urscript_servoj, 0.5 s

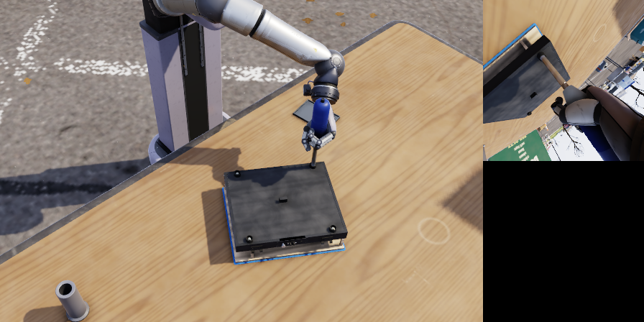R joints 119 10 39 73 -105 -76 15, 625 -191 936, -3 -94 -34, 89 13 -43, 0, tips 32 51 88, 17 31 67, 5 29 66, -8 26 62. Torso joints 676. Base. Camera 1097 -804 1788, -48 43 -77, 66 75 1
servoj([2.0730, 0.1810, 0.6867, 1.2755, -1.8303, -1.3288, 0.2537])
rq_move(255)
set_thumb([0.032, 0.051, 0.088])
set_index([0.017, 0.031, 0.067])
set_middle([0.005, 0.029, 0.066])
set_ring([-0.008, 0.026, 0.062])
set_torso([0.676])
set_base([0.000, 0.000, 0.0000])

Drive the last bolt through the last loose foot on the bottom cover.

servoj([2.0609, 0.1710, 0.6752, 1.2726, -1.8371, -1.3336, 0.2575])
set_thumb([0.028, 0.062, 0.081])
set_index([0.017, 0.037, 0.043])
set_middle([0.006, 0.037, 0.041])
set_ring([-0.008, 0.036, 0.038])
set_base([0.000, 0.000, -0.0001])
